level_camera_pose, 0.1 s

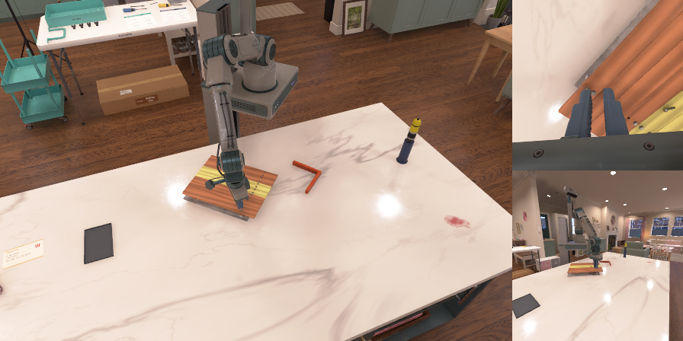R -73 971 809, 6 100 5, -38 -3 92, 12. Base. Camera 1047, -1 70 71, 100 1 0
R482743452506600505462497592012 B500500500

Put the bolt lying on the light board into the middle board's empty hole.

R482742454497600501475498597012
